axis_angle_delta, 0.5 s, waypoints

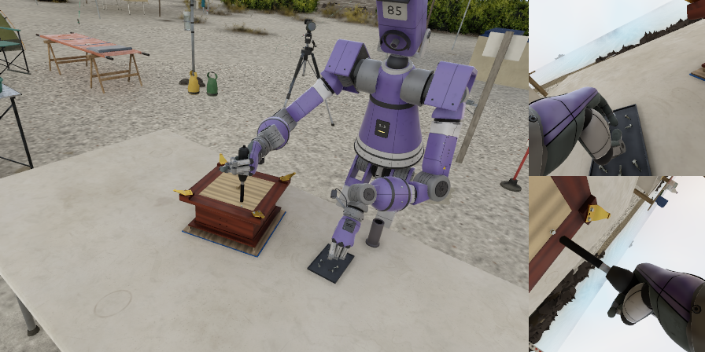R 693 -228 280, 85 -52 -9, 51 86 -8, 0, tips 12 50 118, 20 32 117, 7 41 73, -10 38 71. L 524 81 25, 17 -13 -98, -94 -31 -12, 1, tips 18 -35 106, 18 -59 108, 6 -43 74, -10 -40 66. Base. Camera 1339 376 763, -71 -50 -49, -61 79 7

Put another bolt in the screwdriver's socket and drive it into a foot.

right position: 0.0 0.0 0.0; rotation: 0.89 0.44 -0.14 0.3; thumb: 1.7 1.9 -1.2; index: 0.2 -0.8 -0.5; middle: 0.0 0.0 -0.3; ring: 0.0 0.1 -0.6
left position: 1.7 -1.1 -2.3; gripper: 0.1; thumb: 0.0 0.0 0.1; index: 0.0 0.0 0.0; middle: 0.0 -0.1 0.1; ring: 0.0 0.0 0.1
base: 0.0 0.0 0.0
